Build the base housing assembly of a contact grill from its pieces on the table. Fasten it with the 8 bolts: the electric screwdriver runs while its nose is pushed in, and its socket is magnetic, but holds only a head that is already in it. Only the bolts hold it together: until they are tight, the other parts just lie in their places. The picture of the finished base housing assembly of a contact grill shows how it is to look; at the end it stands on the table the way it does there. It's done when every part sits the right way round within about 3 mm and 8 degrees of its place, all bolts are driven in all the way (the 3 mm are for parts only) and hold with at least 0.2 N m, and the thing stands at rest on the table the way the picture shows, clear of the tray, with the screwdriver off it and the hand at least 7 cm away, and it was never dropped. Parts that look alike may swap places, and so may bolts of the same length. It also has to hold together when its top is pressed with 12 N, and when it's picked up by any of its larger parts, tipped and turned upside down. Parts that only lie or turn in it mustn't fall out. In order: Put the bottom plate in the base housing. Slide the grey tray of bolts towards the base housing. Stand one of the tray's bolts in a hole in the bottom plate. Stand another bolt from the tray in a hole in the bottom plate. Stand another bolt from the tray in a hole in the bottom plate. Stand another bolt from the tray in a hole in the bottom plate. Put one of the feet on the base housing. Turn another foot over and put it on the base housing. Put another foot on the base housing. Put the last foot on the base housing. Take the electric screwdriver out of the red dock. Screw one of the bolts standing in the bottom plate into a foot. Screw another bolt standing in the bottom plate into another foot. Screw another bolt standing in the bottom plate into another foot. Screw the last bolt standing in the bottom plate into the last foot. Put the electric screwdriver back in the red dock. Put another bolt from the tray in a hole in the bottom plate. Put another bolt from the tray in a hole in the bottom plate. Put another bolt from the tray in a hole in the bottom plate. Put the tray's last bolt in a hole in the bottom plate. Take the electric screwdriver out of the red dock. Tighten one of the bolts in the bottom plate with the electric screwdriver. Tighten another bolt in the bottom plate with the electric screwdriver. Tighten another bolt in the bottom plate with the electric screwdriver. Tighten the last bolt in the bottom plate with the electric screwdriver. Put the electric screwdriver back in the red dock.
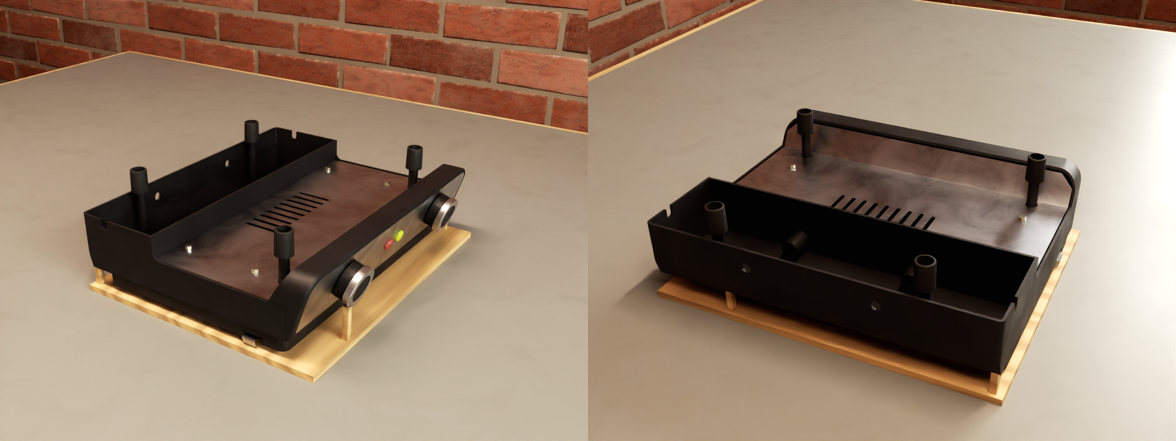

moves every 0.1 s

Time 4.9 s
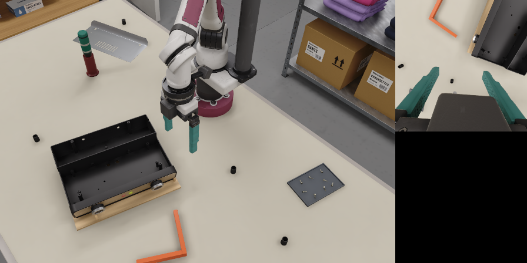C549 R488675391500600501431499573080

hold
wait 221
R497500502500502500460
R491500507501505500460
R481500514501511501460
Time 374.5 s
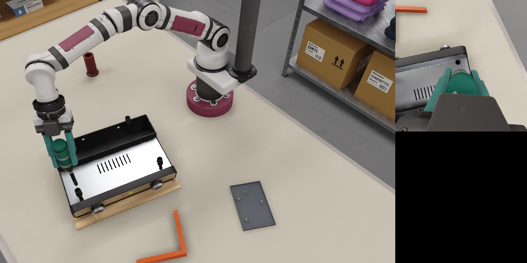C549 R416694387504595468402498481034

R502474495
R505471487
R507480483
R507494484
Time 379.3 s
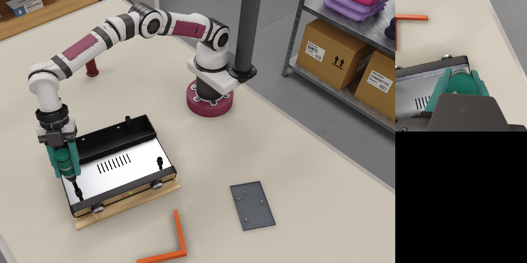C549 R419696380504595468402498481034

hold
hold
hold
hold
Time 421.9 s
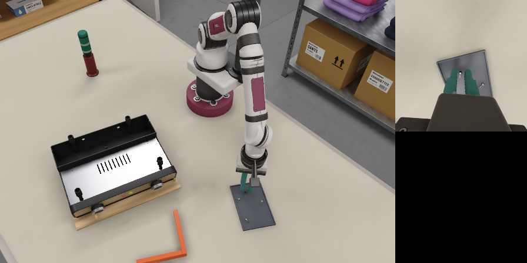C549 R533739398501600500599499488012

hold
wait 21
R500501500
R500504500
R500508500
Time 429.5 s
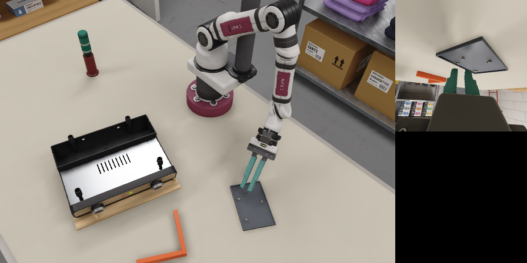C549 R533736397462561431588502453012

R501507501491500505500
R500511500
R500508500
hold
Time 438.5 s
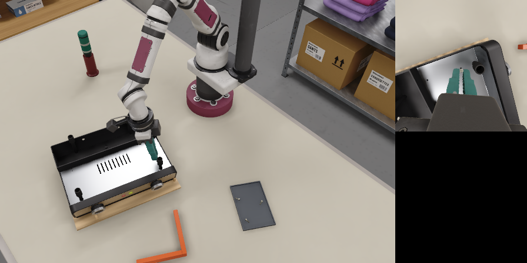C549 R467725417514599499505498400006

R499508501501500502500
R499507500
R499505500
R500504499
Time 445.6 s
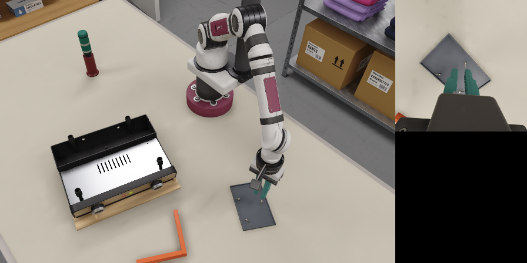C549 R543734389500600500583500444012

R508523496
R504518498
R501511499
R500504500
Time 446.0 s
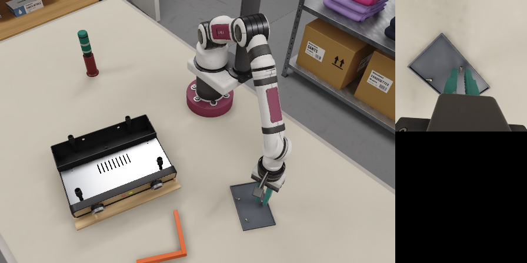C549 R544740389501600499584499446012

hold
hold
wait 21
R500501500
R500504500
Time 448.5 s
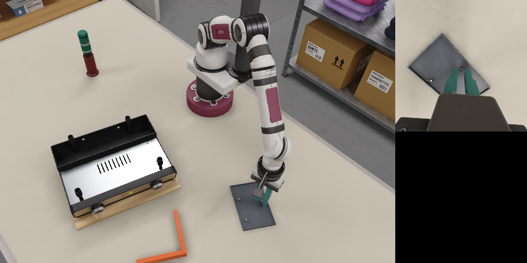C549 R544740389501600499584499446012

R500507500500499501500
R499508500
R499506500500499500500
R499503500
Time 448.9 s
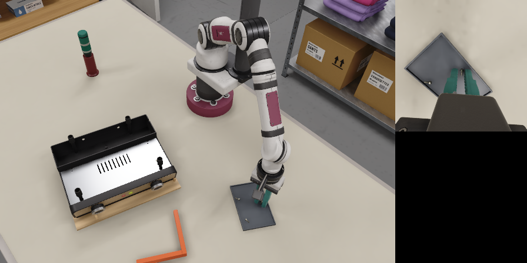C549 R544743389500600499585499447012

R500501500
hold
R500500500500500500497
hold
hold
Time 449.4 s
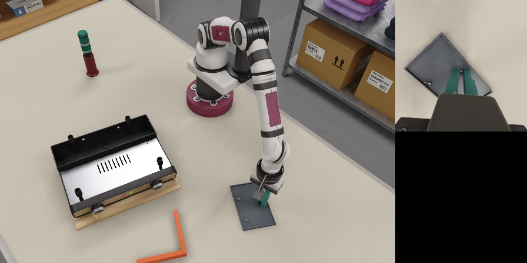C549 R544743389500600499585499447008

R500500500500500500497
hold
hold
hold
hold
R500500500500500500505
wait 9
R501499500500504500500
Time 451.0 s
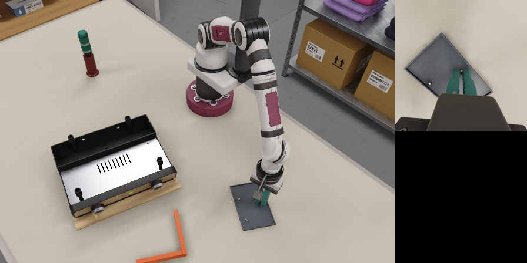C549 R544743389500600499585499447006

R501497500500509500500
R501497500500515500500
R500499500500521500500
R499500500500521500500
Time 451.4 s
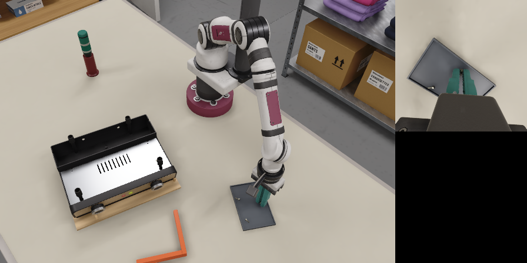C549 R544742389500600499570499428006

R499501500500516500500
R500501500500509500500
R500501500
hold
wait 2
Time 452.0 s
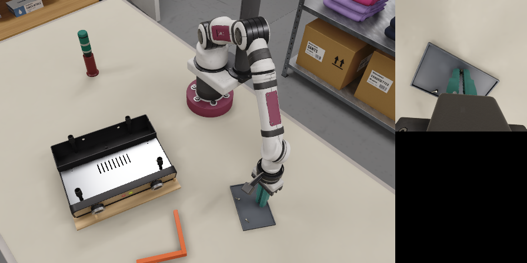C549 R544743389500600499561499421006

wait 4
R500500500500500500514
R500500500500500500506
hold
hold
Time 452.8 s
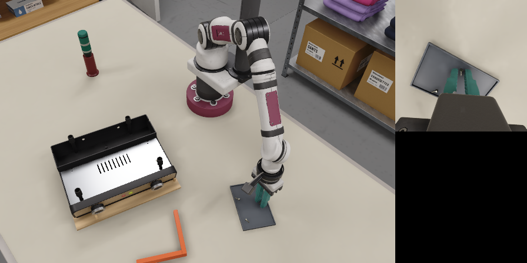C549 R544743389500600499561499421012

R500500500499500501500
R499498500497500505500
R498495499493500510500
R498492499489500516500
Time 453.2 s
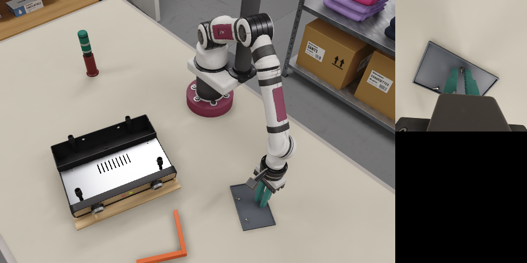C549 R544741389490599492561499421012

R498491499486500519500
R499492498485500521500
R499493498484500523500
R500493499484500523500
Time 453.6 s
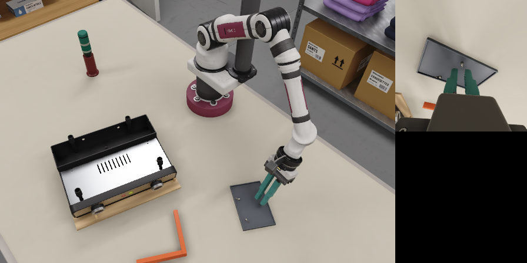C549 R544739389462588471561501421012

R501492500484500522500
R501493500484500522500
R502494501484500522500
R502496502486500519500
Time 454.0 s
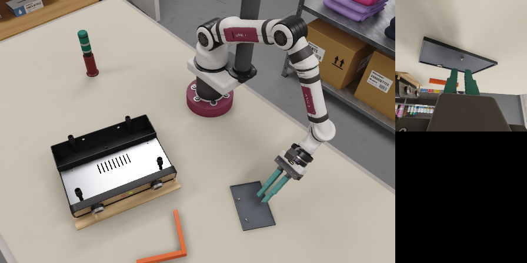C549 R545736389439565454561502421012

R503500503488500515500
R502507502493500509500
R501512501
R500509500
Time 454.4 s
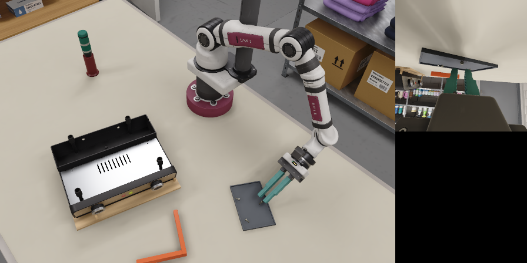C549 R546740390432554450561502420012

hold
hold
hold
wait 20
R499502500500499500500
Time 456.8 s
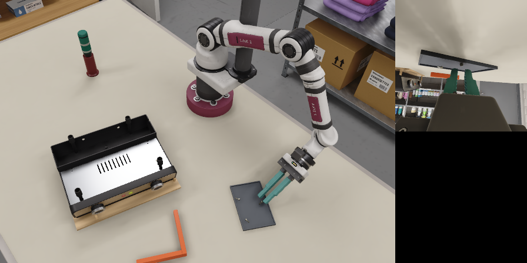C549 R546740390433554449561502421012

R499505501500497500500
R499507501500496500500
R500507501500496500500
R500505501
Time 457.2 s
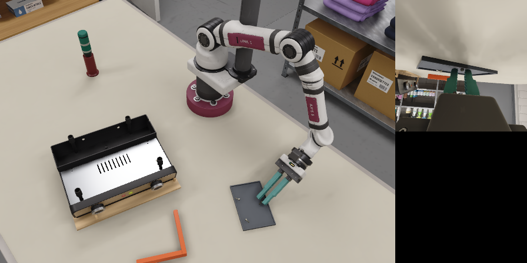C549 R545742390435554446565501424012

hold
hold
R500500500501500500488
hold
hold
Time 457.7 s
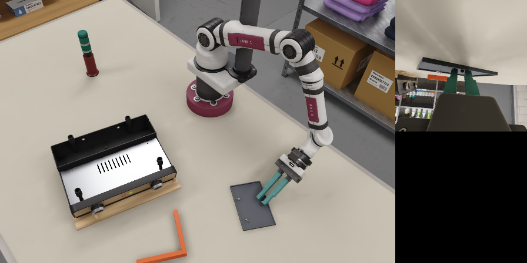C549 R545743390435554446565502424009

hold
hold
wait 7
R499498500500503500500
R498493501501508499500
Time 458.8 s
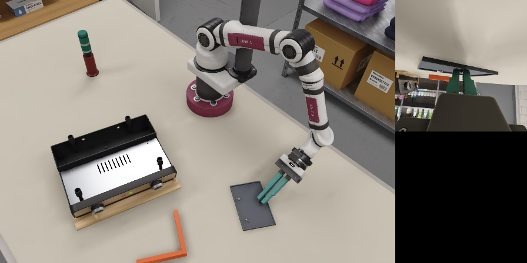C549 R545742390434554448563502422006

R496488504502515497500
R491483508502522495500
R488484511502527495500
R489490511503528494500
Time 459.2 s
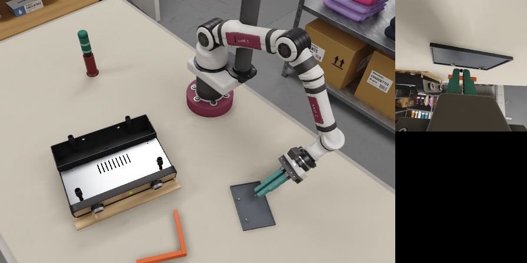C549 R542736393425560472535501406006

R489495510502528494500
R488498511501529494500
R486498512500529494500
R484498512500529494500
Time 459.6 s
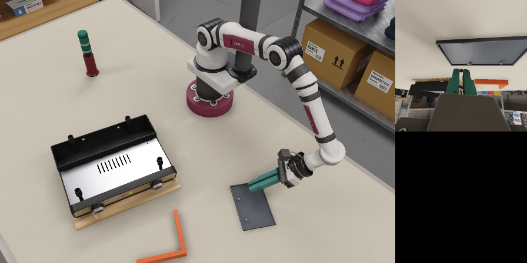C549 R537735397426568504496501400006

R482497513499529493500
R482497513499529493500
R483497514498529494500
R484497513498529494500
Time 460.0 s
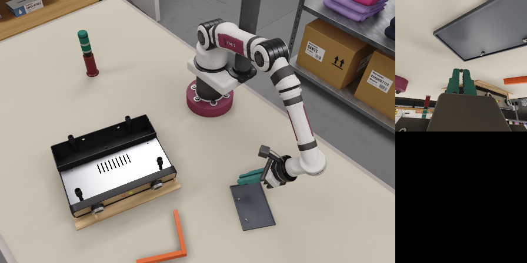C549 R531733402441575530456501410006

R484497512497528495500
R484497511496528495500
R484497511496529496500
R485496510495529496500
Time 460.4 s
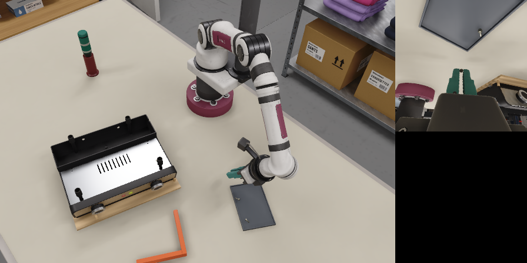C549 R525732405459580544427501431006

R485496509495529496500
R485496509494529497500
R485497509494528497500
R485497508494528498500
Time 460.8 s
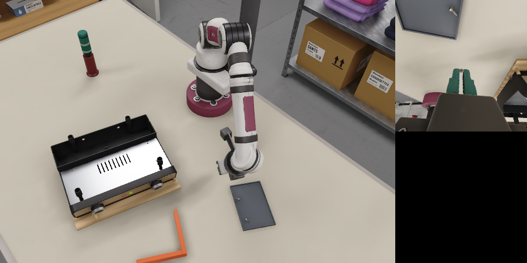C549 R517730409486586549404501471006

R485497507494528499500
R484497507494529500500
R483497507494529500500
R483496506493529501500
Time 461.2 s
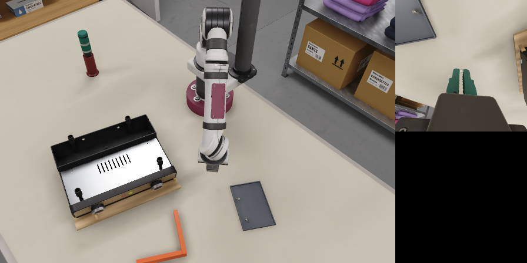C549 R510729411506590542401501512006

R484496506494528502500
R483497506494528503500
R482497506494528503500
R482496505495528504500
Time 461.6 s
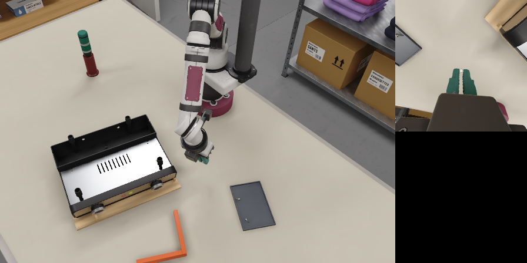C549 R502728413517594529414501551006

R482495505495528504500
R481495506495528505500
R481496506496529505500
R481497507497529506500
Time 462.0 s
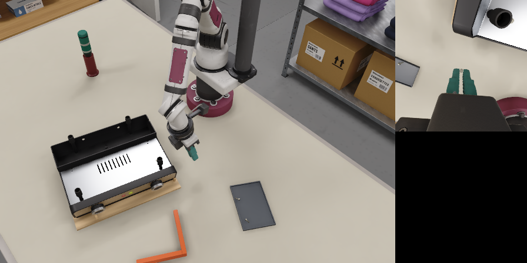C549 R494726416520597514442500581006

R480497507497528506500
R480497507498528507500
R480496507499528507500
R480496507499528507500
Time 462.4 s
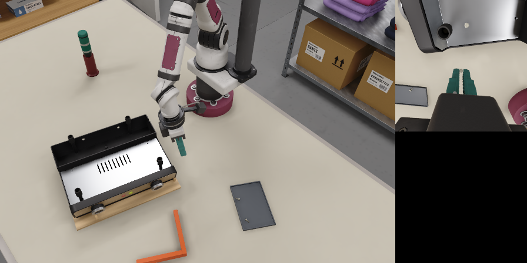C549 R485724419515599504478500598006

R479496507499529507500
R479496507500529507500
R479496508501529507500
R479496509502528507500
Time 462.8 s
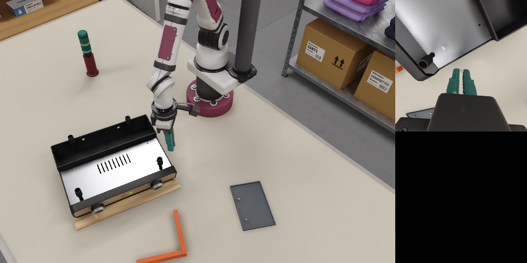C549 R477723422508600499515500599006

R478495509503528507500
R479495509503528507500
R480495510504529507500
R480496510505529506500
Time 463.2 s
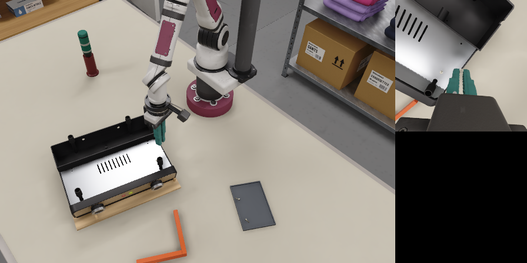C549 R468720426498600503557499582006

R481496510505529506500
R484498509505529506500
R487500508505526505500
R487502507505521503500
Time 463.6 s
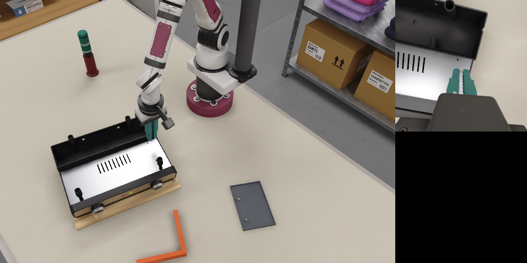C549 R461720430494599511584499554006

R488506506503514502500
R491512504
R495513501
R498508500
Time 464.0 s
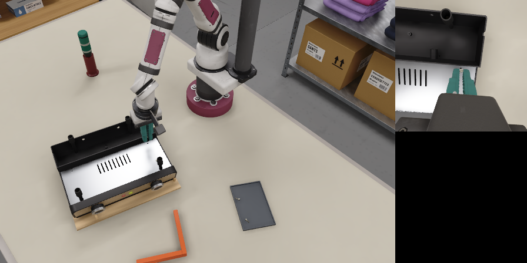C549 R458724432494599514588499547006

R500502500500500500500
hold
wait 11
R500501500
R500503499499500502500
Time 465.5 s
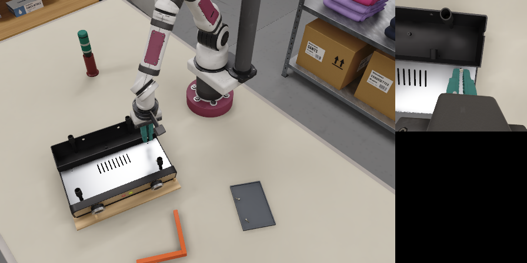C549 R458724432494599514588499547006

R500506499498501504500
R501506499497501505500
R501505499497501504500
R500504499498501503500
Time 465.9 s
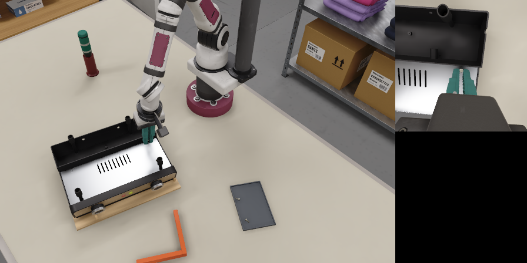C549 R458726431488599511589506546006

R500504500
R500502501500500500500
R501501501
R500501501
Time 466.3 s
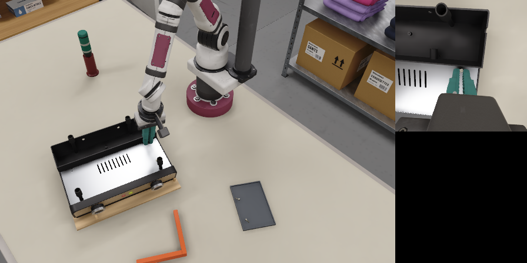C549 R458727431487599510589507545006

R499501501
hold
R500501501
R499501501
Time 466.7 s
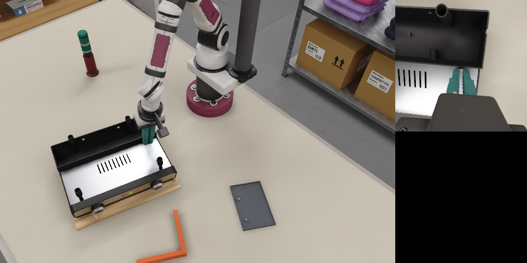C549 R458727432487599510589507545006

hold
R499501501502500501500
R500501501504500502500
R500501500507500504500
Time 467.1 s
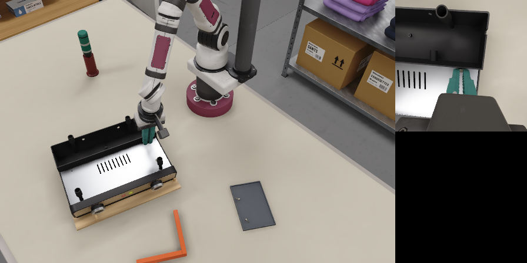C549 R458728432486598513589507545006

R500501499509500505500
R500501499511500506500
R500501499511500505500
R500501499508500504500
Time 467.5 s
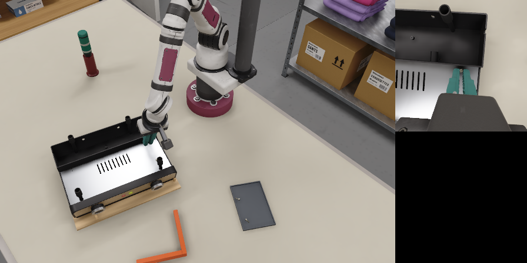C549 R458728431479594527588507546006

hold
hold
hold
hold
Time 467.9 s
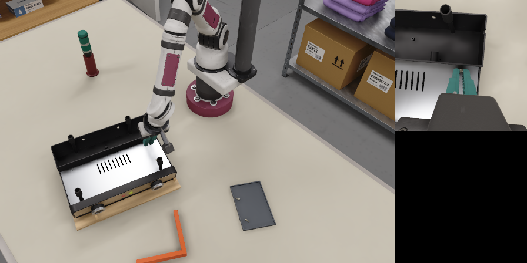C549 R458728431477593530588507547006

hold
hold
hold
hold
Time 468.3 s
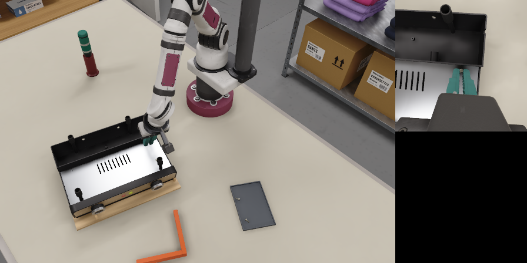C549 R458728431477593530588507547006

hold
hold
hold
hold
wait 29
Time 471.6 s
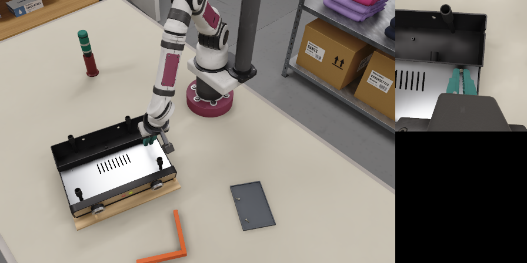C549 R458728431477593530588507547006

hold
hold
hold
hold
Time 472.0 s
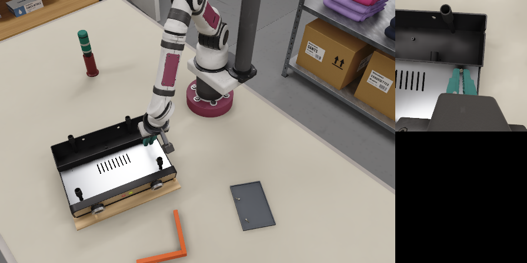C549 R458728431477593530588507547006

hold
hold
hold
hold
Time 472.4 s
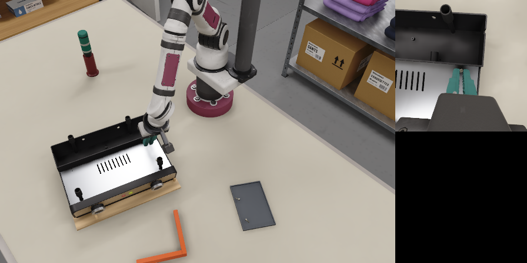C549 R458728431477593530588507547006

R500500500500500500515
R500500500500500500506
hold
hold
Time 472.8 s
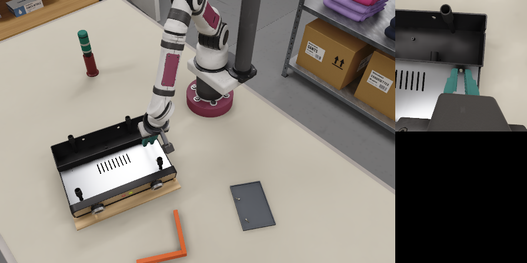C549 R458728431477593530588507547012

hold
R503493498499499499500
R507485495498498498500
R521486488497496497500
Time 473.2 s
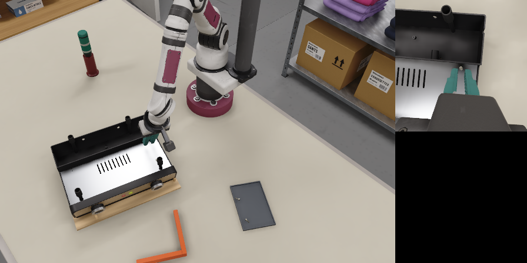C549 R459726430478593529588506547012

R537494482496495496500
R547502477495494495500
R548507474495494495500
R548509469495494494500
